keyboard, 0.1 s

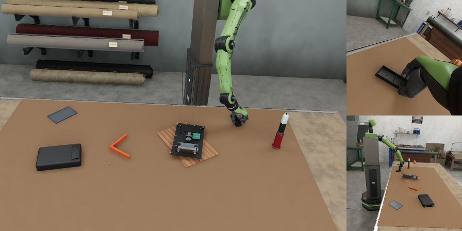R 439 1171 1519, 0 100 4, 98 0 20, 28, tips 15 26 124, 23 69 125, 6 69 125, -10 41 57. Base. Camera 1953, 3 60 80, 100 -4 0

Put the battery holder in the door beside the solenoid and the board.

> r6 s1 i1 q1 x15 thumb 0 -1 0 ring 0 1 -1
